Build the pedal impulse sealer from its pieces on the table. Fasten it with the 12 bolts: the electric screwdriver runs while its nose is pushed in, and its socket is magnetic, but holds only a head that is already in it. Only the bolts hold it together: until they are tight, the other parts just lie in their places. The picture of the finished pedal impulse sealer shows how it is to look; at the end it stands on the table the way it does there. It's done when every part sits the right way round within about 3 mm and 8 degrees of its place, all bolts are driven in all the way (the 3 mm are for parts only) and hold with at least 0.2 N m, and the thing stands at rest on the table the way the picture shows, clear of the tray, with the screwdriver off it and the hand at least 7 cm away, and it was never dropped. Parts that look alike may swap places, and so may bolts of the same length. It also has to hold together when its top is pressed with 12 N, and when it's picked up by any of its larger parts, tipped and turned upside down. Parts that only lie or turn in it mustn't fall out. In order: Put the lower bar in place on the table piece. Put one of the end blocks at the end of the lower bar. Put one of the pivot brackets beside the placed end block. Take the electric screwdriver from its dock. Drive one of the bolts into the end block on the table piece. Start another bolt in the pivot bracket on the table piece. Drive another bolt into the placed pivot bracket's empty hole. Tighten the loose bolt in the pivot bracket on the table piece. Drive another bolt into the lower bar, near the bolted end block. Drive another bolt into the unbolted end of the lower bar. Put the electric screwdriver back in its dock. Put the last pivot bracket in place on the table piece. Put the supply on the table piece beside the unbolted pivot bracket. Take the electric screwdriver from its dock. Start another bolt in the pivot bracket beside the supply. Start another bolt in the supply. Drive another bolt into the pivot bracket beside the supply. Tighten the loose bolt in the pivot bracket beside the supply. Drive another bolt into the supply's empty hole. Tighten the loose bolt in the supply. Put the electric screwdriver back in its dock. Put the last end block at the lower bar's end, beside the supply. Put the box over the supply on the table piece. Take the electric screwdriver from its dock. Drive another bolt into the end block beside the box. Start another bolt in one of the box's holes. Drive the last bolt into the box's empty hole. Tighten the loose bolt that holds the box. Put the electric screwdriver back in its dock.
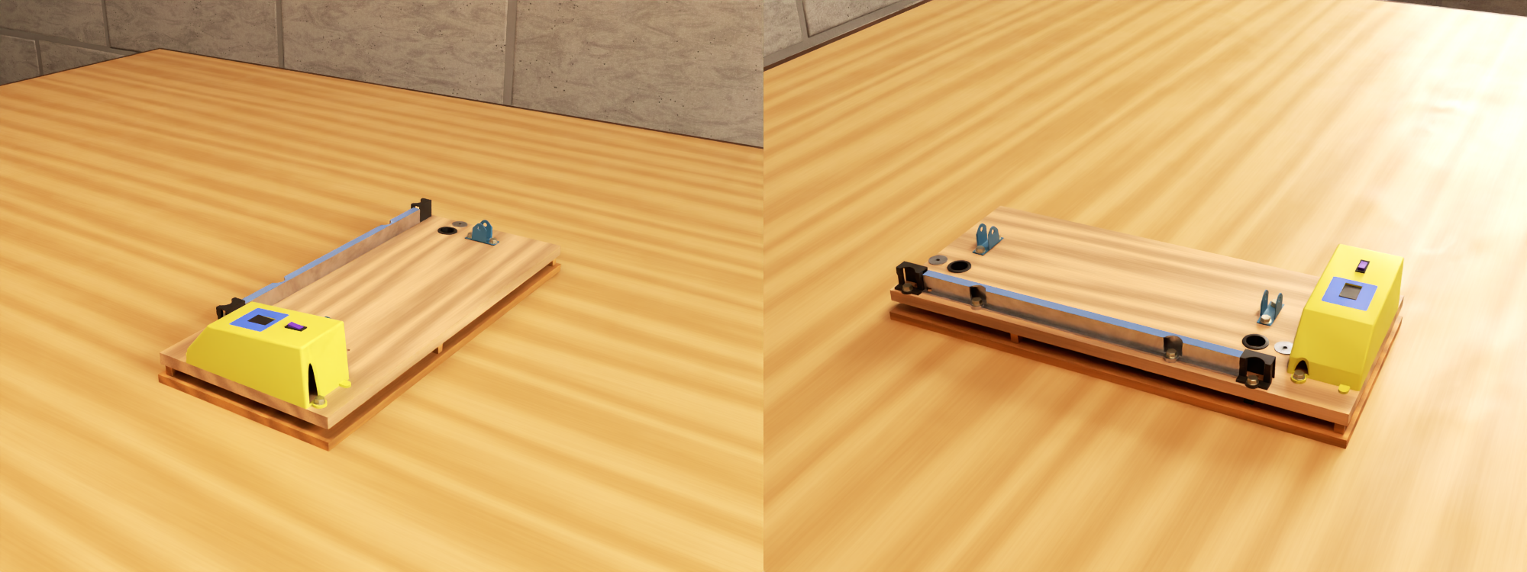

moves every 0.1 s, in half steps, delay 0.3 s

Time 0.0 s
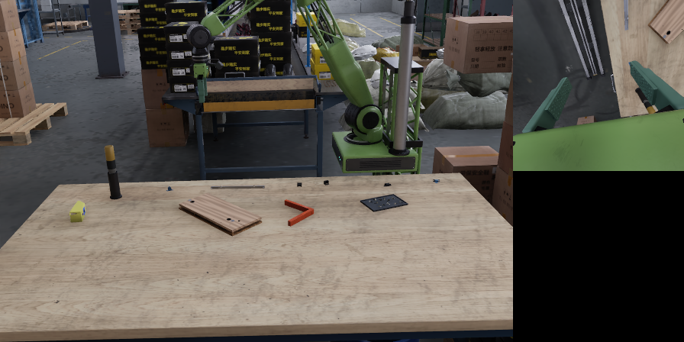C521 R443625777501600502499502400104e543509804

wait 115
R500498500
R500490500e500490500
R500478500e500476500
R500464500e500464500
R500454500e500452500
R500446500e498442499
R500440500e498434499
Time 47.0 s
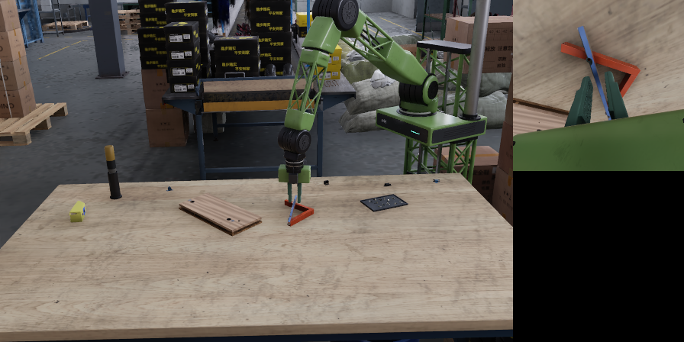C521 R530705682499600501598501480022e569538719

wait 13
R500506500
R500514500
R499518502
R499516502
R499514502
R499512502
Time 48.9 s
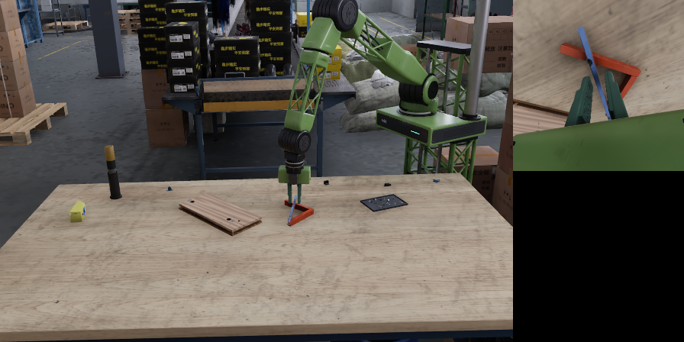C521 R530707682499600501598501480022e568540718

hold
hold
R500500500500498500478
hold
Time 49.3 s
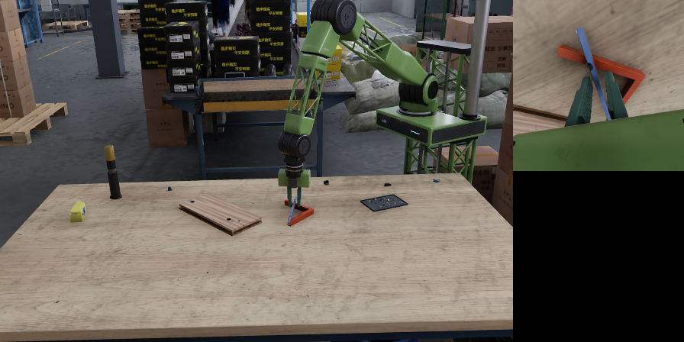C521 R530710682499600501598501480022e567542717

hold
hold
hold
hold
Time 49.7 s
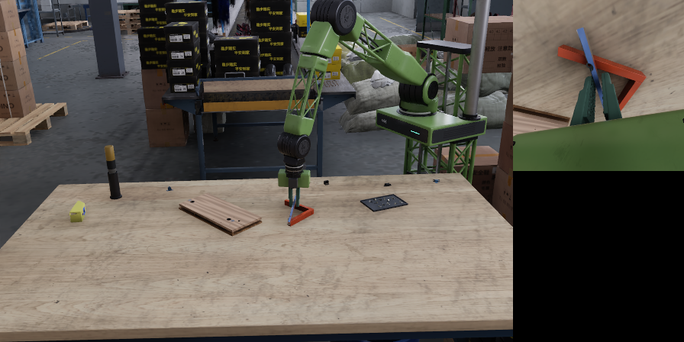C521 R530710682499600501598501481006e567542717

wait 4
R500498500
R499486502
R494472501
R471466500500496500500
R444470501501490498500
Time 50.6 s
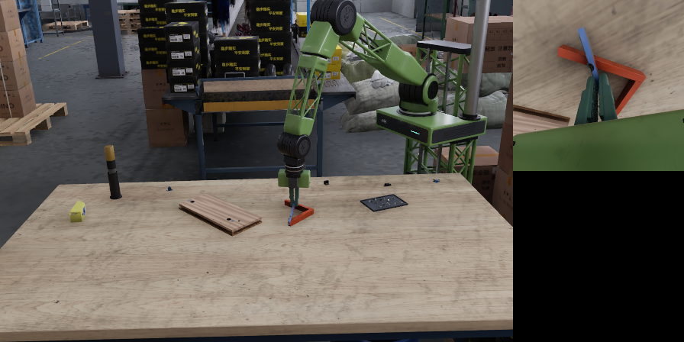C521 R530709683499600501598501481006e567541718

R419482498501480498500
R407492495500472500500
R401500496499468502500
R400502497499468502500
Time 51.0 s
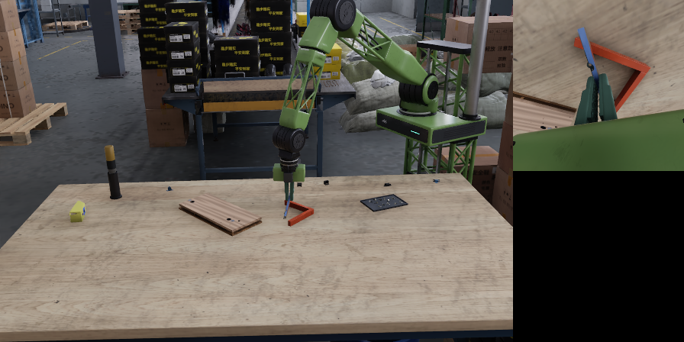C521 R521703683499600502599501486006e564540722

R400500497499468502500
R405502498499468502500
R403500500499468502500
R401500500500468500500
